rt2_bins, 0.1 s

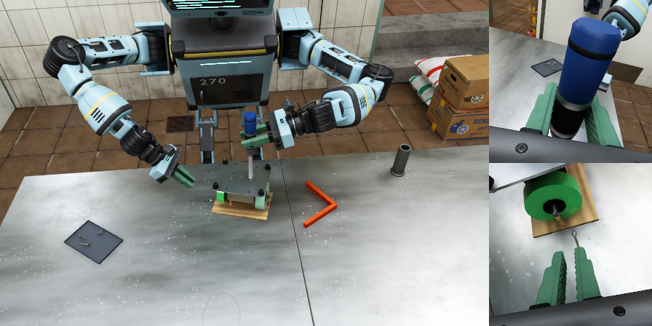R 501 -139 78, 15 67 -73, 95 -31 -8, 12. L 560 36 281, 3 -97 -25, -100 -3 0, 31. Base. Camera 1383 -7 948, -74 3 -67, 7 100 -3

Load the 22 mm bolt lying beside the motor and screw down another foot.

0 129 129 125 115 127 132 228 128 128 128 128 128 128 254 128 128 128
